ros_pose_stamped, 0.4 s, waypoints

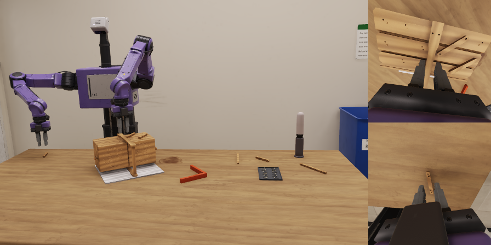R 385 -281 835, 1 0 -100, 28 -96 0, 24. L 545 248 950, 0 0 -100, -55 83 0, 24. Base. Camera 2069 773 1324, -97 -15 -21, -14 99 -4
right_pose: {position: {x: 0.3850, y: -0.2814, z: 0.8352}, orientation: {x: -0.990, y: -0.144, z: -0.004, w: 0.000}}
right_gripper: {position: 0.0239}
left_pose: {position: {x: 0.5451, y: 0.2476, z: 0.9497}, orientation: {x: -0.290, y: 0.957, z: 0.000, w: 0.000}}
left_gripper: {position: 0.0241}
base: {forward: 0.0000, left: 0.0000, turn_left: 0.000}

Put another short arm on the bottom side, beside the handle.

right_pose: {position: {x: 0.3957, y: -0.2760, z: 0.7743}, orientation: {x: -0.990, y: -0.143, z: -0.001, w: -0.001}}
left_pose: {position: {x: 0.5450, y: 0.2474, z: 0.9498}, orientation: {x: -0.290, y: 0.957, z: 0.000, w: 0.000}}
base: {forward: 0.0001, left: 0.0000, turn_left: 0.000}
